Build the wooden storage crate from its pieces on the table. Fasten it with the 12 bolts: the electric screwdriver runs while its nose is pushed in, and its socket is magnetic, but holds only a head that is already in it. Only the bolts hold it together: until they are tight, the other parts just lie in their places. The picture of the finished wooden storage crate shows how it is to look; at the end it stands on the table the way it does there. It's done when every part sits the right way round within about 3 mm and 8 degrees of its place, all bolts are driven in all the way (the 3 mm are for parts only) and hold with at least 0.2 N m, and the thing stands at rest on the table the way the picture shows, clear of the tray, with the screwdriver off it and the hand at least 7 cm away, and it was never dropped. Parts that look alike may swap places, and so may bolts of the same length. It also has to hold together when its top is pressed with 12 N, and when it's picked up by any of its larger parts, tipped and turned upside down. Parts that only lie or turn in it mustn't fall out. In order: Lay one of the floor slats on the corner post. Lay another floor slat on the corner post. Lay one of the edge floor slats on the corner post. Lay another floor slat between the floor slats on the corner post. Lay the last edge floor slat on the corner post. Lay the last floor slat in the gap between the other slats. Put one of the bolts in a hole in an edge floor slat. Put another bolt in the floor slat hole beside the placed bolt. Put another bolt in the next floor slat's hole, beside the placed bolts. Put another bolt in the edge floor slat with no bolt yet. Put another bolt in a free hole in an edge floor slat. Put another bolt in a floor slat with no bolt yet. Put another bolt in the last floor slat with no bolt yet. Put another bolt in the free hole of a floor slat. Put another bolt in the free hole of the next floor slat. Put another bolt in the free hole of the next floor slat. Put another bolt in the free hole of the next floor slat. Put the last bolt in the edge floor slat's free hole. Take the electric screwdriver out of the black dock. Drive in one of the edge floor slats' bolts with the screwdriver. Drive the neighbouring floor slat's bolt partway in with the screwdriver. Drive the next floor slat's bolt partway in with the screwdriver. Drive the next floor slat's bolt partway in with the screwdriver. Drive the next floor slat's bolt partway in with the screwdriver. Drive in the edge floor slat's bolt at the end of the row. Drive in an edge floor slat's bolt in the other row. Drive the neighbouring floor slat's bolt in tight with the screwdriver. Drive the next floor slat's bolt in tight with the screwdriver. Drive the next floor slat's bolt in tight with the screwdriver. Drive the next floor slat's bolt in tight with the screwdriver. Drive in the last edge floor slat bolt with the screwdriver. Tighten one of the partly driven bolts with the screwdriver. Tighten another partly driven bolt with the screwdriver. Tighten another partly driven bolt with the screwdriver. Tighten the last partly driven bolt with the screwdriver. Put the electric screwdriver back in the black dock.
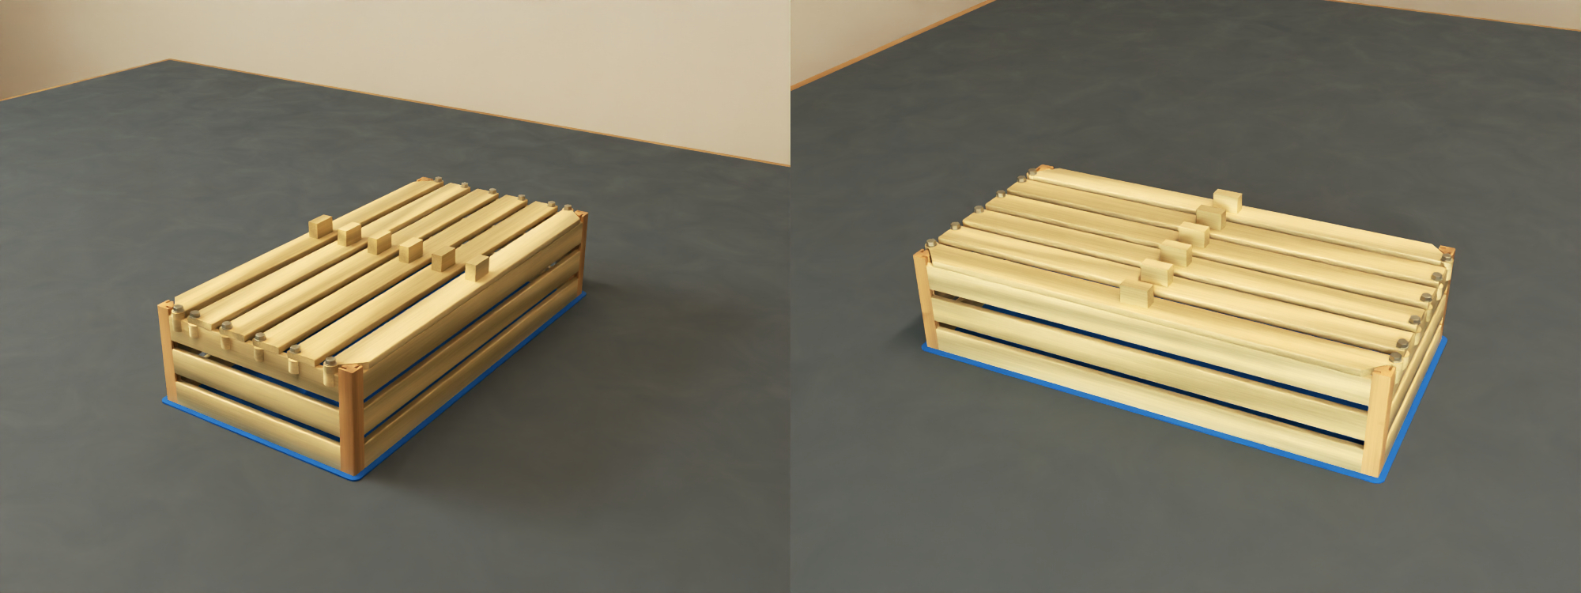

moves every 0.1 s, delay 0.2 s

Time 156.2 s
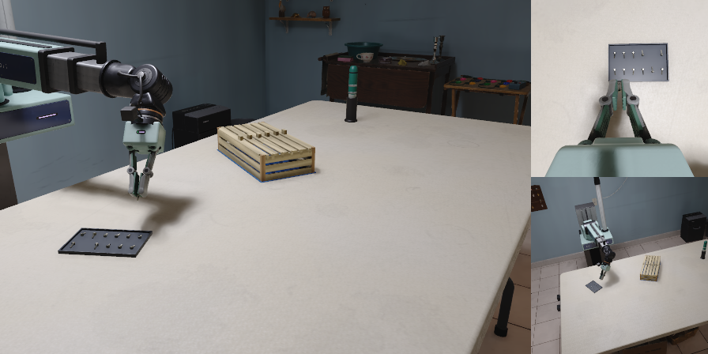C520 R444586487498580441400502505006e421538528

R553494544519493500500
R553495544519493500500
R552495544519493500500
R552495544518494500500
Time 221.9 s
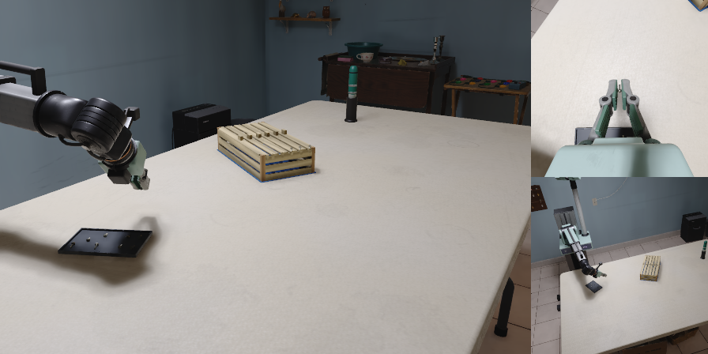C520 R431588498504573568600501493006e409542473

R515492560485495500500
R515492560485495500500
R515492560485495500500
R515493561485494499500
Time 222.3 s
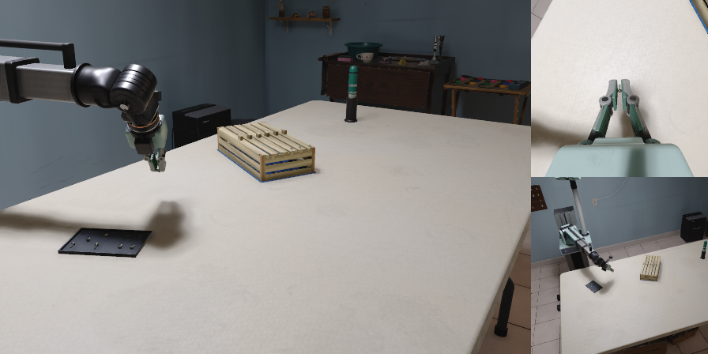C520 R437584518499584554600502500006e416535498

R515493560485494499500
R515495559485494499500
R515494559485494499500
R516493560485494498500
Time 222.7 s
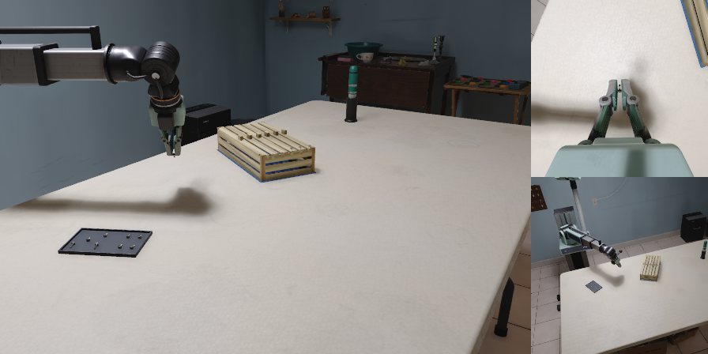C520 R442582539496593537600502506006e422529524

R516493561485494498500
R516494561485495498500
R516494561485495498500
R515494560485494497500
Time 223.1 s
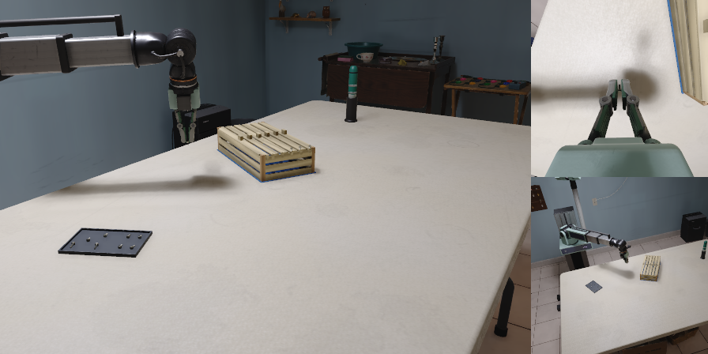C520 R448579560495598520599502513006e428525550

R514494560485494497500
R515495560485494497500
R515496561486494497500
R516498560486495496500
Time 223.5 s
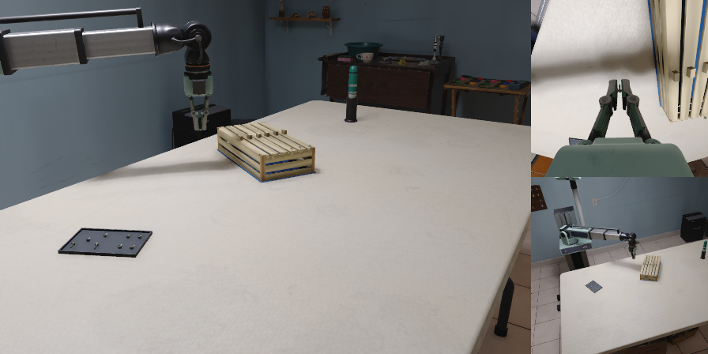C520 R453577580497600501598502519006e433523577

R514500557487495496500
R512502552487495496500
R510504545488495497500
R509505540490496497500
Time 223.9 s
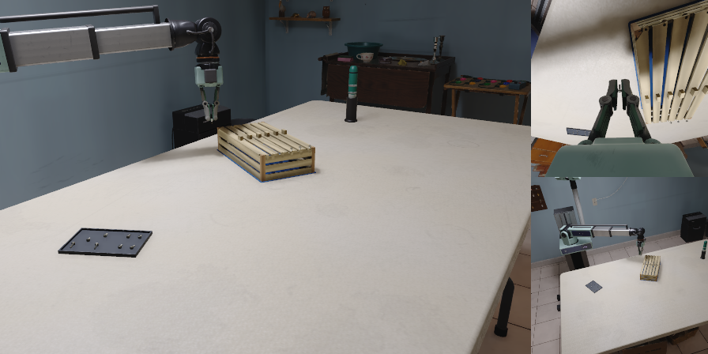C520 R458576600502599485597502525006e437523603

R508507533492497498500
R507510528493497498500
R505512519494498498500
R502512512
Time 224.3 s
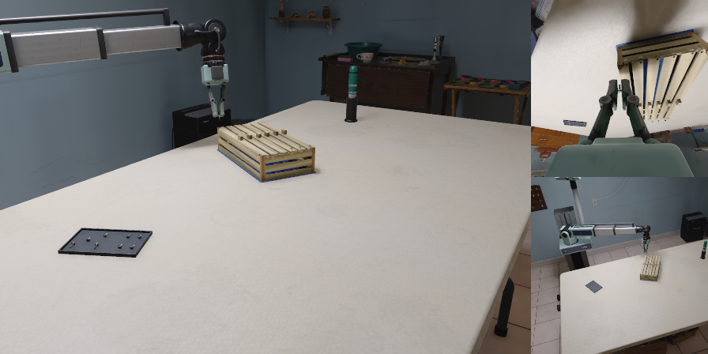C520 R462578614506596473596503529006e438527619

R500510505498499499500
R499507501
R499505500
R499504500
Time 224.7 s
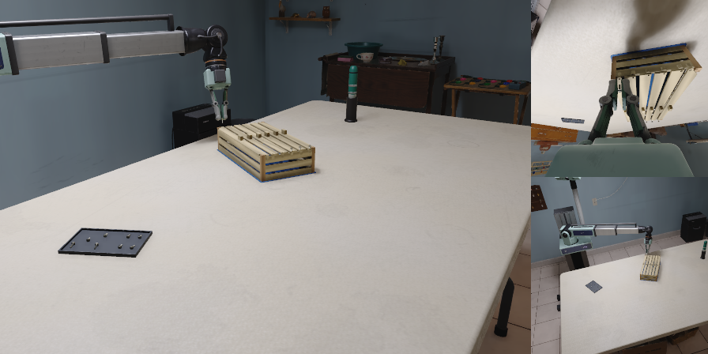C520 R462582618508595469595503531006e438531624

hold
R500503501
hold
R500502500
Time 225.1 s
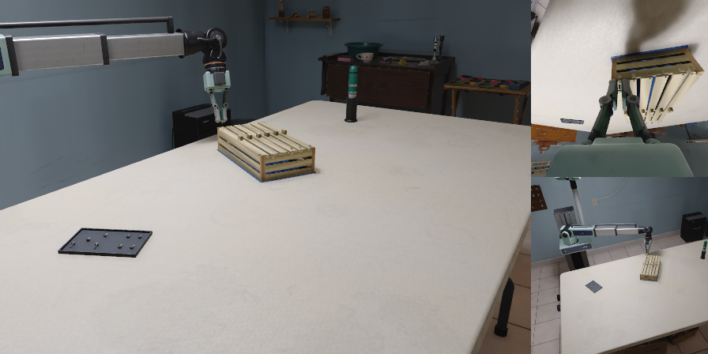C520 R462583618508595469595502531006e438531624

hold
hold
hold
hold
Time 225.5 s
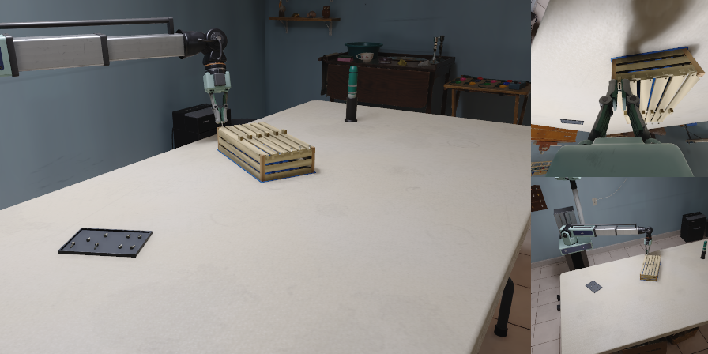C520 R462584618508595469595503531006e438532624

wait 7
R500501500
R501504501
R501506501
hold
R500503500
R500502500
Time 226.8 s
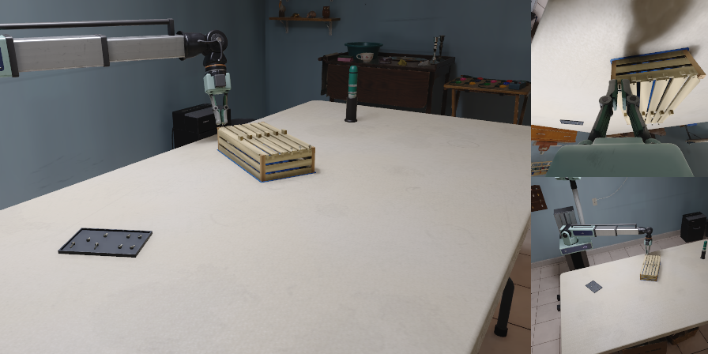C520 R462585618508595469595503531006e438533624

hold
hold
R500501500
hold
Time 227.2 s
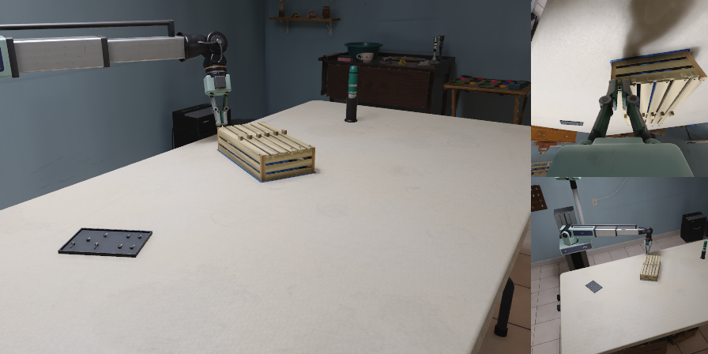C520 R462586618508595469595503531006e438534624

hold
hold
hold
hold
hold
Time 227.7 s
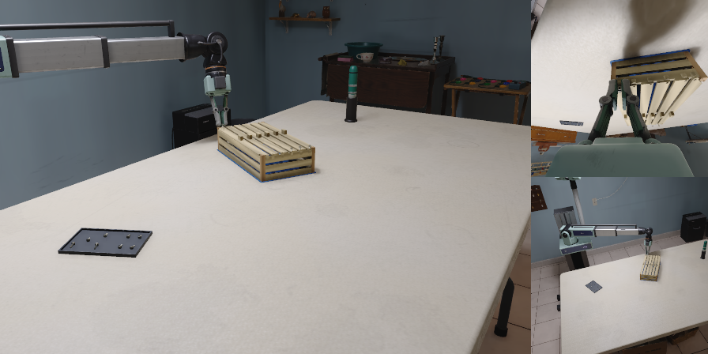C520 R462586618508595469595503531006e438534624

hold
hold
hold
hold
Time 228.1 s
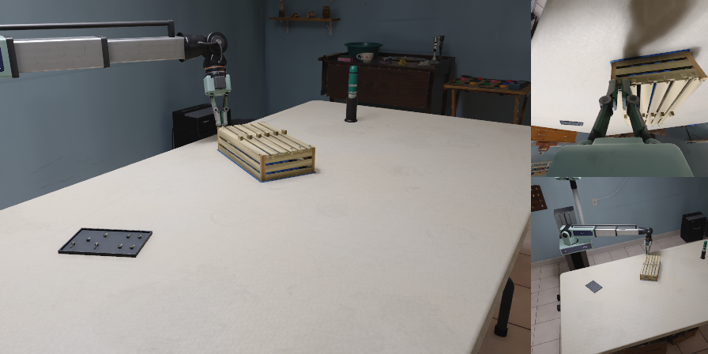C520 R462586618508595469595503531006e438534624

hold
hold
hold
hold
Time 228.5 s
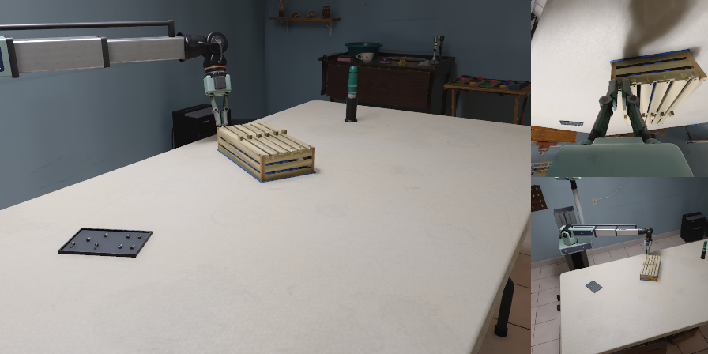C520 R462586618508595469595503531006e438534624

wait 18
R500500500500500500515
R500500500500500500505
hold
hold
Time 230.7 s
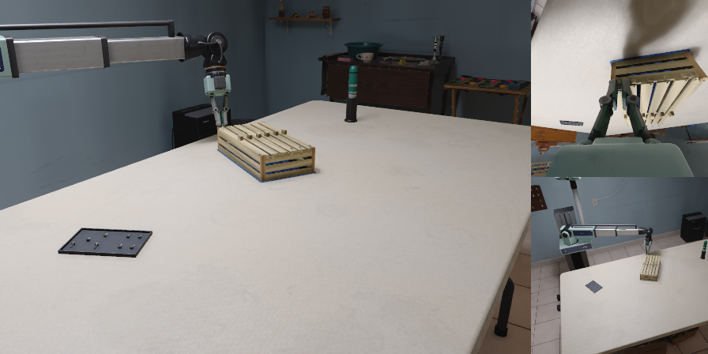C520 R462586618508595469595503531016e438534624

R500499500
R500494499
R500488499
R498481496501497501500
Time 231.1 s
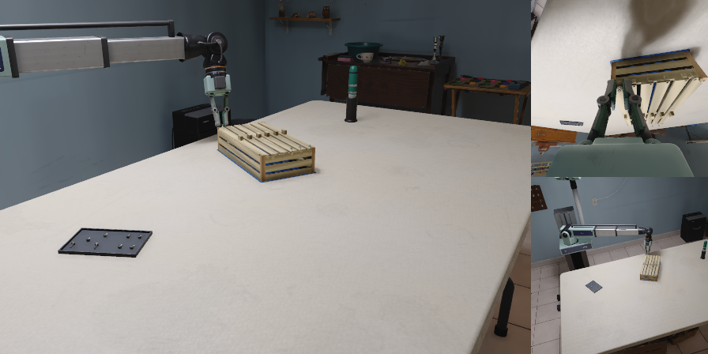C520 R462586618508595469595503531011e438533624

R497478491503494501503
R494479480505489502500
R492483470507485503500
R490488461508481504495
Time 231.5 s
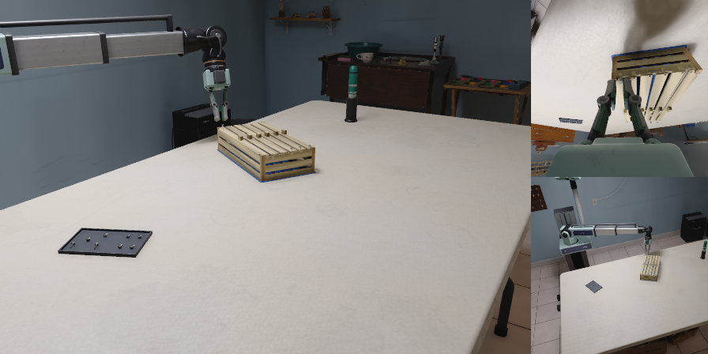C520 R462580616508595471594503535011e437527620

R490493457508479505500
R490496453508479506500
R491498452508478506500
R492500451508478507500
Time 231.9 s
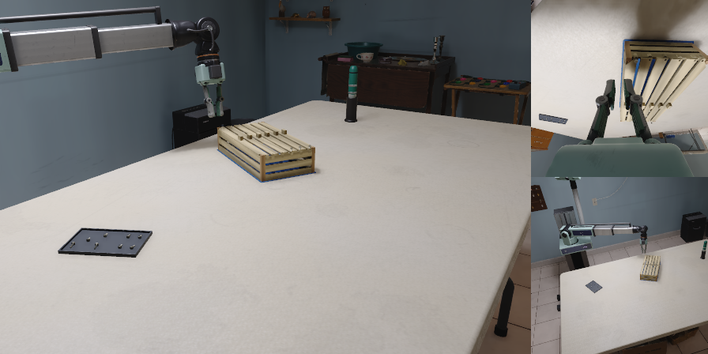C520 R459576602509598482583503555009e432523601

R493501451508478507500
R493503451507478508500
R493504452506478508500
R493504452506478509500
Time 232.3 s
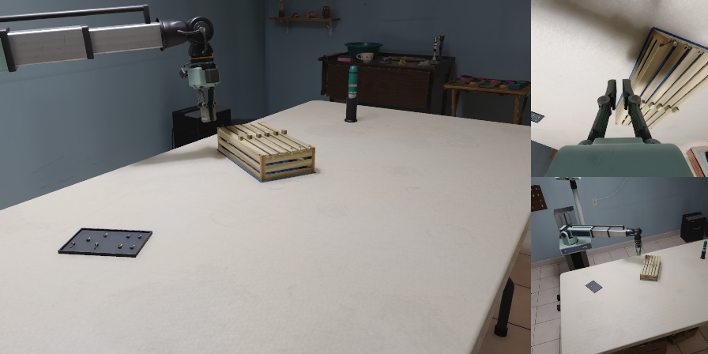C520 R457576585504600493566503575010e431522580

R493503452505479509500
R491502452505479510500
R490501453504478510500
R489502453503478510500
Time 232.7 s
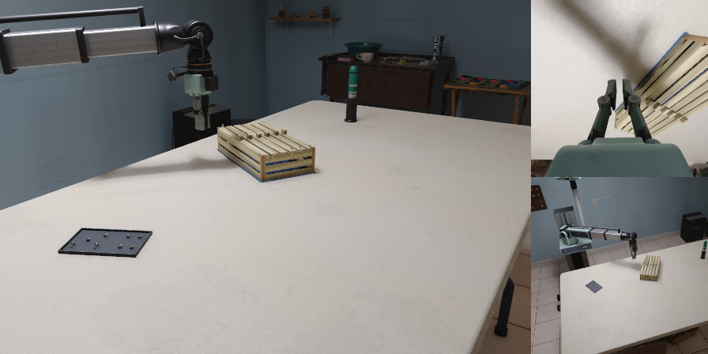C520 R456577568495600500545502589010e433523562

R489503454503478510500
R488503454502478510500
R488503454501478511500
R487503454500478511500
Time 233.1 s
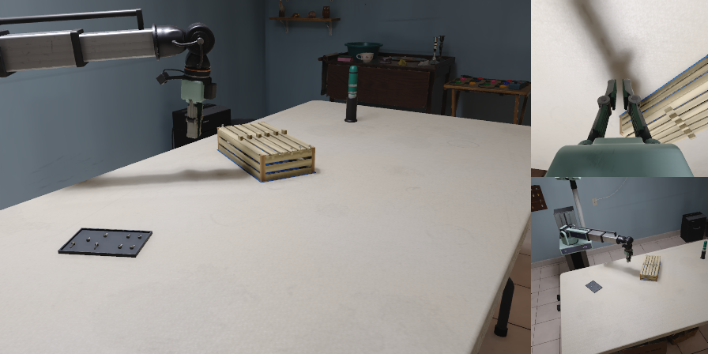C520 R453578552483599501520502598010e436524547

R486504453500478511500
R485505454499478510500
R485505455498479510500
R484505456498479510500
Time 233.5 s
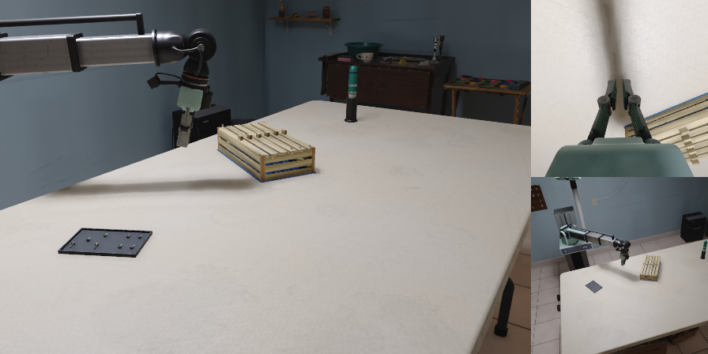C520 R449579536471596496493502600010e438527536

R483505457497478511500
R482505457496478511500
R481504457496478510500
R480504457495478510500
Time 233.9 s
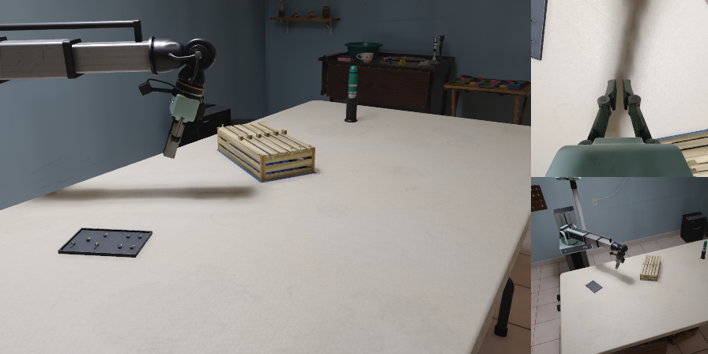C520 R445582521462591486468502595010e437531529

R478504458495478509500
R477504459494478509500
R477504459493478508500
R477504460492478508500
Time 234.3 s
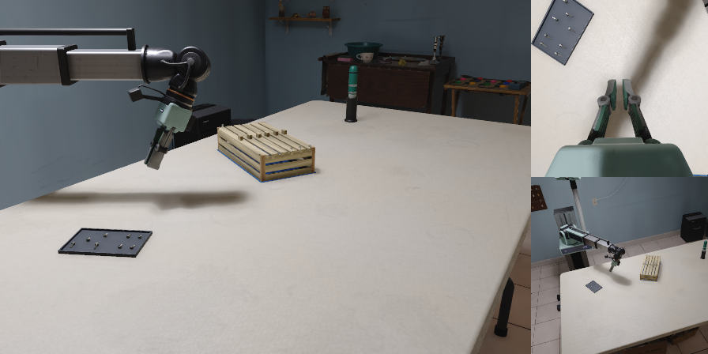C520 R438583508458586470444501583010e432535524

R477505460492478507500
R476505460492478507500
R476505460492478507500
R475506460491478506500
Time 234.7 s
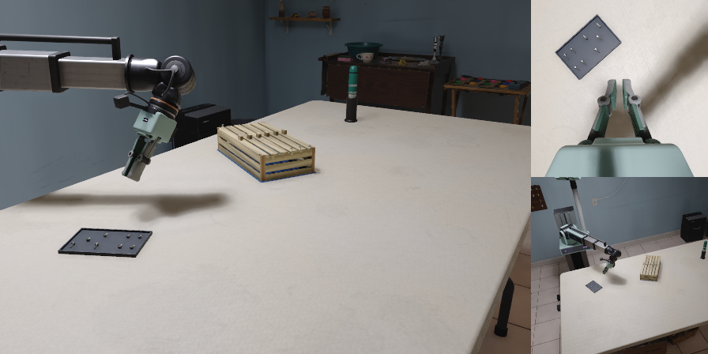C520 R431585495460579453425502566010e423539521

R475507460490478505500
R476508460490478504500
R477508461490479504500
R479510464491480503500
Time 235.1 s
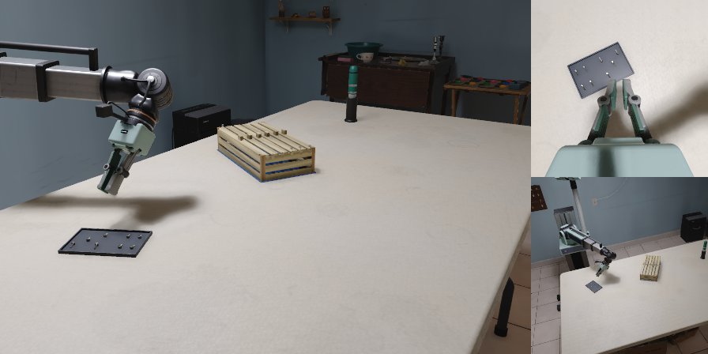C520 R422588482469570436410501544010e409545517

R482511467492482502500
R485513472493484502500
R489513477493486501500
R492514483494488501500
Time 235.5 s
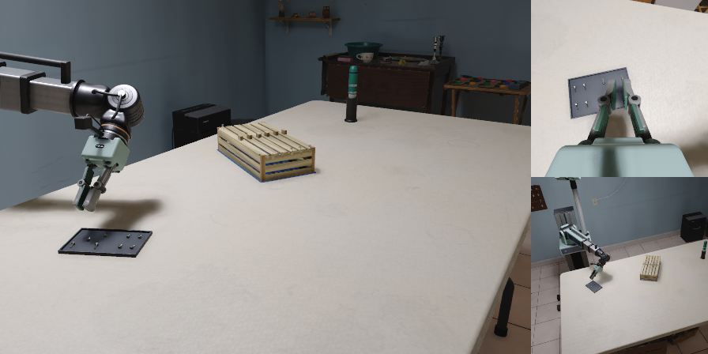C520 R415591470483562424403501522010e395552513

R494514489495490500500
R496514494497493500500
R498512497498496500500
R499508499499498500500
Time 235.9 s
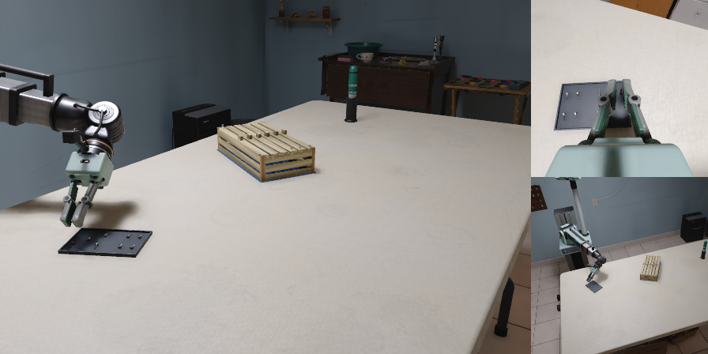C520 R412596465493557418400501509010e388558512

R500504500
hold
hold
hold
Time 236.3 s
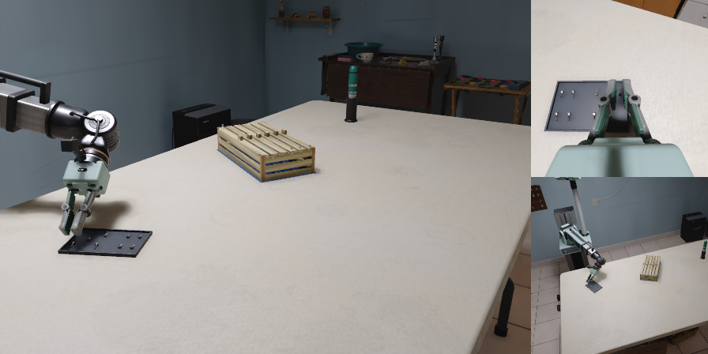C520 R412599465496556417400501506010e387560512

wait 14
R500502500
R500504500
R500506500
R500507500
R500507500
